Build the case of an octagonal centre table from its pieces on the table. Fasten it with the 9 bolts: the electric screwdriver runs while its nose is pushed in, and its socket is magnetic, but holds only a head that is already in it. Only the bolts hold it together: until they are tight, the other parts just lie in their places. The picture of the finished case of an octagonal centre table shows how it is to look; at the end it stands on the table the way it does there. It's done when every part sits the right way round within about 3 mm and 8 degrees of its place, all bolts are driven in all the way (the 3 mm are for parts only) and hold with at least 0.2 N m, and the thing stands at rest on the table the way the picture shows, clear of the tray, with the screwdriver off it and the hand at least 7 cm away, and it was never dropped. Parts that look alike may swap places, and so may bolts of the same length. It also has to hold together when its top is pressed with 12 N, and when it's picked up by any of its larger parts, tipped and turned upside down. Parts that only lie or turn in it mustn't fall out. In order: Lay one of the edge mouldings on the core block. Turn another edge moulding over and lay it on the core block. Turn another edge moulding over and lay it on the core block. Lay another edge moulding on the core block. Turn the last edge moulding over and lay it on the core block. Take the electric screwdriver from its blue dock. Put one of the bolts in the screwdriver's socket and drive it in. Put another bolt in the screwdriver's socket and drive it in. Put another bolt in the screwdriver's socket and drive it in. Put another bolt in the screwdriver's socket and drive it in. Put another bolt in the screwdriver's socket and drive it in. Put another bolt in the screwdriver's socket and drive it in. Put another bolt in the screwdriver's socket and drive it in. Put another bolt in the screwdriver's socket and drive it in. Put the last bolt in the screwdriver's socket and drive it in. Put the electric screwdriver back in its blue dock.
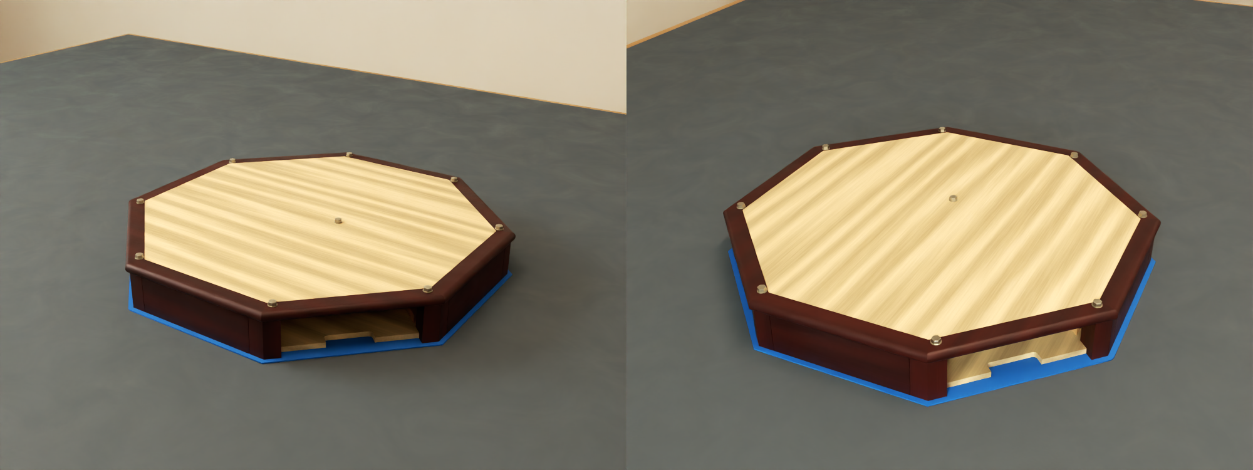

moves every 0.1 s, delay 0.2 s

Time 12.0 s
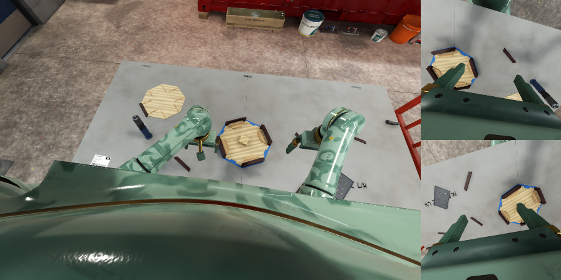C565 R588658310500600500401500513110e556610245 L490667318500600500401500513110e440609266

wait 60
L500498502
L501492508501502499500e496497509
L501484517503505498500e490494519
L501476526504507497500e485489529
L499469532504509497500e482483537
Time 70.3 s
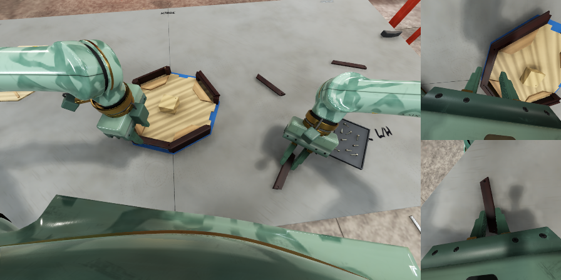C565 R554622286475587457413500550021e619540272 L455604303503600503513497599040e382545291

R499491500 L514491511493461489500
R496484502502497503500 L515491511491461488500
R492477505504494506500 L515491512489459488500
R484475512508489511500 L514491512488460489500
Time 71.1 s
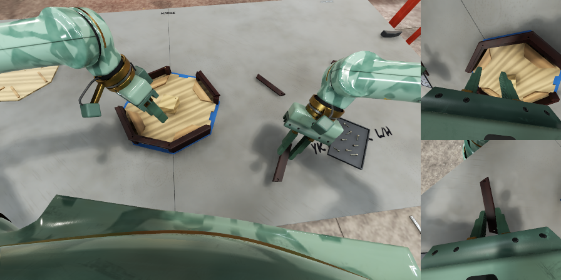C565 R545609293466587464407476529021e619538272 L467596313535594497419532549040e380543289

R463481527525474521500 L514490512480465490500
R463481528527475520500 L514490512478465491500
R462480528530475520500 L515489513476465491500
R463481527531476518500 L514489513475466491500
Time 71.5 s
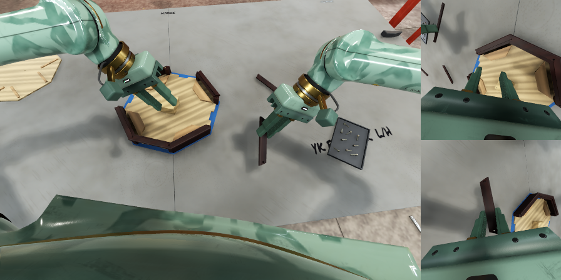C565 R529601304450583477419445479021e615544276 L473592319551586494414550489040e381543290

R465482526531477516500 L514490512474468492500
R464481527533477514500 L514490512472469492500
R463479529536478514500 L514489512471469492500
R463479527536480512500 L513490512471471492500
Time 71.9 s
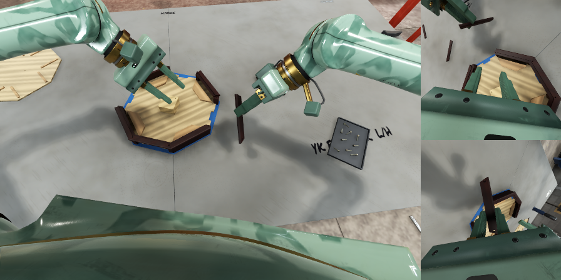C565 R513593316435575492450449429021e609551281 L480588325564576491440543432040e383544292

R466481524534483510500 L512490511472475493500
R473485519527487507500 L510492509477481494500e505498504
R482489514520491504500 L507494506483487496500
R490494507512496502500 L503497503491492498500
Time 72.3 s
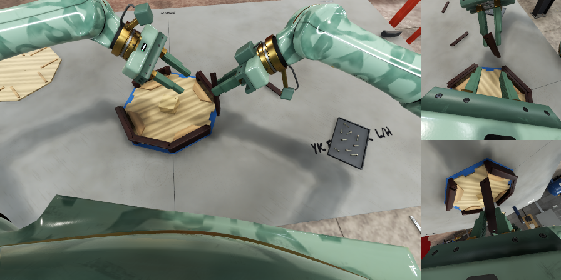C565 R498584327423564506481487403021e600558285 L485584330576564490477511403040e385544293

R496498502504499501500 L501499500
hold
hold
hold
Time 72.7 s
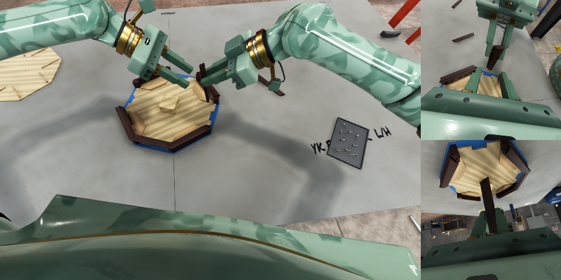C565 R495582330421561510487500401021e598560285 L487583331579561490487500401040e385544294

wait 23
L504502499
L509505499500501500500
L515509498
L519512497500501501500
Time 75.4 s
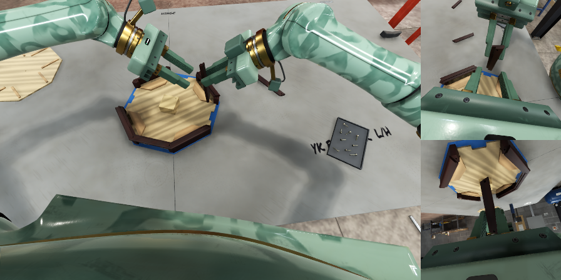C565 R495582330421561510487500401021e599560285 L488584331579561490487500401040e386545295

L518512497
L513510497500500501485
L509507498
L506504498
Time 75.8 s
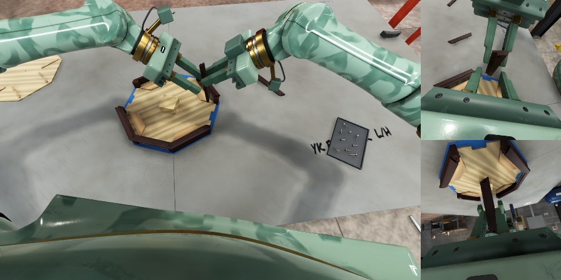C565 R495582330421561510487500401021e598560285 L495589330578562489485500401040e391547299

L503502499
hold
hold
L500499499500500500496
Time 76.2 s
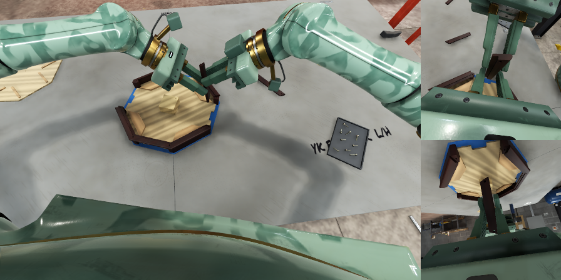C565 R495582330421561510487500401021e598560285 L497591330578562489486500401025e392548299

hold
L500499500500500500497
hold
hold
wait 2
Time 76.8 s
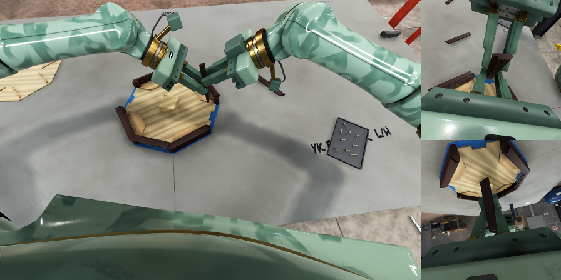C565 R495582330421561511487500401021e599560285 L497591330578562489486500401020e392548300

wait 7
R500500499500500500520
hold
hold
hold
hold
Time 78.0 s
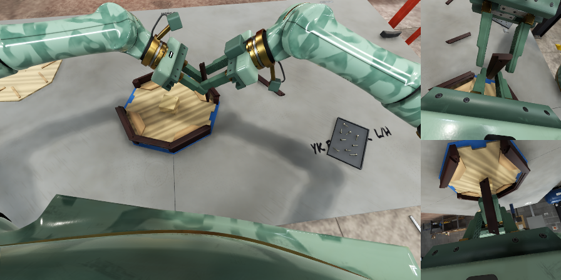C565 R495583330421561510487500401041e599560285 L497591330578562489486500401020e392548300

R501498500
R504496499
R511491498
R520485497 L499500500503501500500
R528482496500500498500 L494502504510505499500
R534484495500499495500 L488503510518510499500
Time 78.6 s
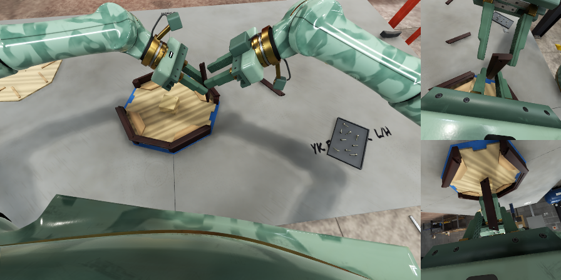C565 R499579330421561511486500401041e602558283 L497591330578562489485501401020e392548299

R542490494498499488500 L481505517528516500500
R549496493497500481500 L477508521535520501500
R552500492497500478500 L475509521537521501500
R554502492496500476500 L475508521537522502500
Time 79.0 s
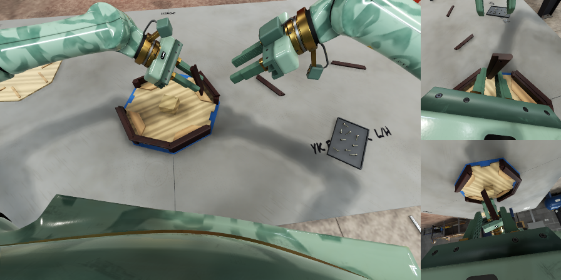C565 R517575328432573509487501401041e611548279 L489593337576565497465537414020e389550296

R556503492496500474500 L474507522537522504500
R558503492496500473500 L474507523538523506500
R559502492496500473500e508469492 L474508523539524507500
R558501492496500474500 L474508523538524508500
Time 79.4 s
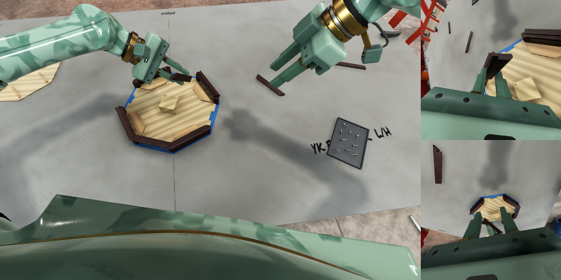C565 R541576324462592506487501401041e617536275 L478597346573568509440570462020e386554292

R553501493496500476500 L475507522535524509500e496502494
R542501495497500481500 L475507521534523511500
R527500496498500487500 L474507522535524512500
R514500497499500493500 L473508522535525513500
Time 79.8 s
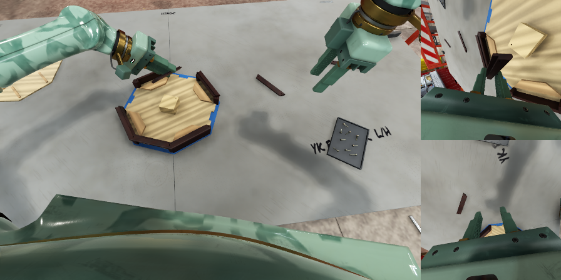C565 R563577322493600502487501401041e619527272 L467600356569570520428565524020e384556289

L473508523535525515500
L475508522534524515500
L478509519529521514500
L482512515523517512500
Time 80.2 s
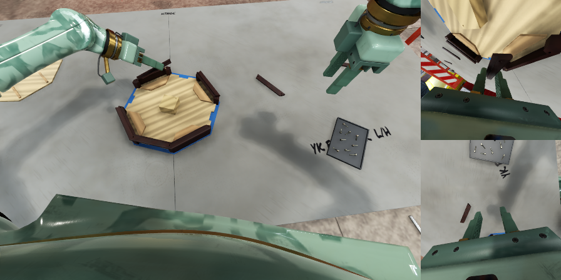C565 R566577321499600501487501401041e620526272 L456604366564570531437525574020e383559287

L490515509514510507500
L496517503506504503500
L500514500
L500508500
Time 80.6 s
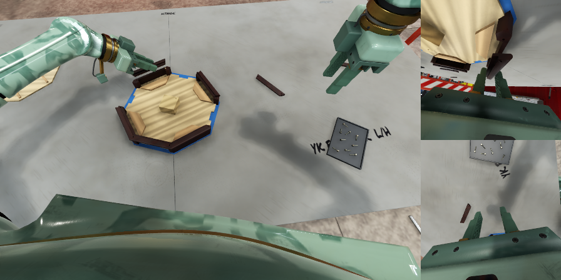C565 R566577321499600501487501401041e620526272 L451611370561570536449500586020e384563286

L500504499
hold
hold
L500499500
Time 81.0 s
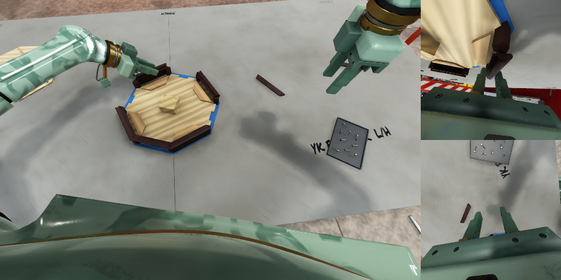C565 R566577321499600501487501401041e620526272 L451613370561570536449500586020e385564286

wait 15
L500501499499499500500
L500502500
L500503500499499501500
L500503500
L500502499
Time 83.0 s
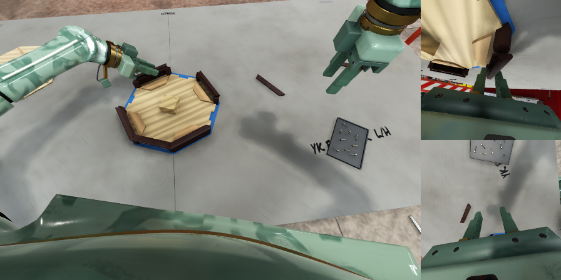C565 R566577321499600501487501401041e620526272 L451614370561571536448501586020e385564286

L500502499
hold
L500500500
hold
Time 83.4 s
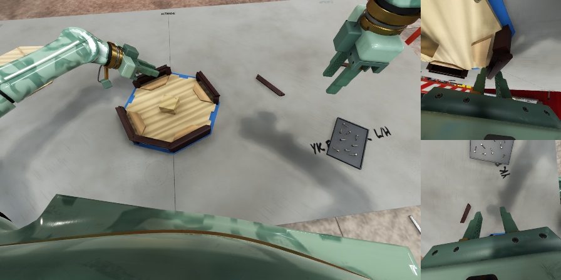C565 R566577321499600501487501401041e620526272 L451615370560571536448501585020e385564286

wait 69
L500500500500500500513
R499504504501502501500
R497509510503505502500
R494519519505511505500 L500499499
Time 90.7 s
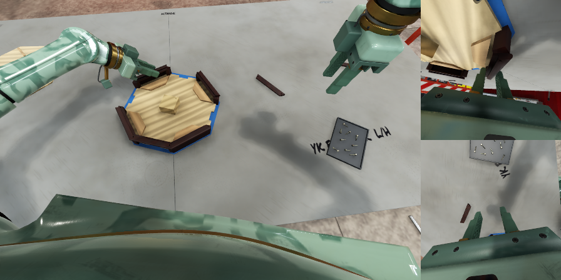C565 R566577322499600501487501401041e620526272 L451615370560571536448501585033e385564287

R490528529508516509500 L500498499
R489534536509519512500 L500494500
R489536538509521513500 L500489500
R489535538509521514500 L500483499
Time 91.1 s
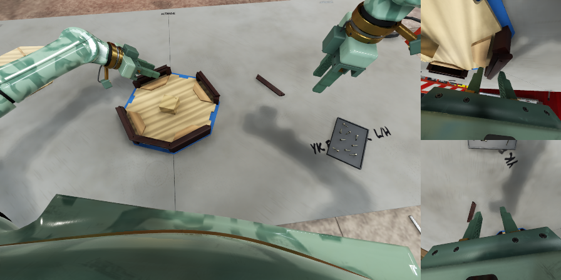C565 R563587332491599510469506405041e618535274 L451615370560571536448501585033e385564286

R489533536509520514500 L500478499
R489532535508519514500 L500479500
R489532535507518515500 L500486499
R491527530506515513500 L500492500
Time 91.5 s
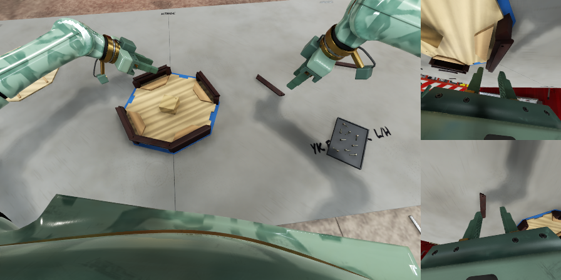C565 R558602348477594525441507420041e614547277 L451607370560571536448500585033e384561287

R494519521504511510500
R497509511503506506500
hold
R500500500
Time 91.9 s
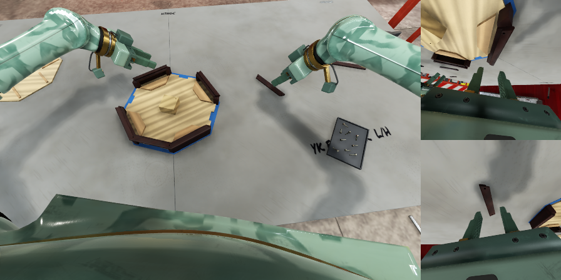C565 R554612359467587536426500433041e611555278 L451604370560571536448501585033e383560287

hold
hold
hold
hold
